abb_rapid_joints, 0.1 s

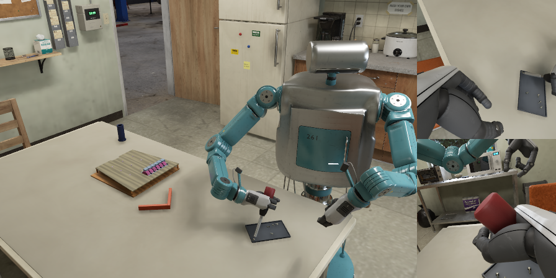R joints 32 42 -34 90 113 -78 -26, 372 -145 83, -64 49 -59, 52 84 13, 0, tips 34 65 102, 20 39 66, 6 39 65. L joints 65 12 -37 75 70 -99 34, 510 35 179, -66 -34 -68, -74 44 50, 14, tips 15 -26 124, 15 -68 125, 7 -44 74. Torso joints 268. Base. Camera 1508 15 899, -85 -31 -43, -34 94 -3
T_ROB_R: MoveAbsJ [31.6,41.7,-33.9,90.1,113.1,-78.3,-26.4], vmax, fine, tool0;
T_ROB_R: g_MoveTo 0.0;
T_ROB_R: Set_thumb [34.5,64.8,101.9];
T_ROB_R: Set_index [20.0,38.9,66.1];
T_ROB_R: Set_middle [5.6,38.9,65.3];
T_ROB_L: MoveAbsJ [64.6,12.5,-36.6,75.0,69.9,-98.6,34.2], vmax, fine, tool0;
T_ROB_L: g_MoveTo 14.4;
T_ROB_L: Set_thumb [15.0,-26.2,124.3];
T_ROB_L: Set_index [15.1,-67.7,124.9];
T_ROB_L: Set_middle [6.5,-43.6,74.0];
Set_torso [268.4];
Set_base [0.0,0.0,0.0];

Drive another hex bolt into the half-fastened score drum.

T_ROB_R: MoveAbsJ [26.7,44.3,-33.5,96.8,108.8,-70.8,-31.5], vmax, fine, tool0;
T_ROB_R: Set_thumb [34.6,66.0,101.6];
T_ROB_R: Set_index [20.9,47.8,57.5];
T_ROB_R: Set_middle [6.0,46.9,57.3];
T_ROB_L: g_MoveTo 14.2;
T_ROB_L: Set_thumb [15.2,-26.7,124.3];
T_ROB_L: Set_index [15.1,-67.6,124.9];
T_ROB_L: Set_middle [6.5,-43.6,74.1];
Set_base [0.0,-0.2,0.0];
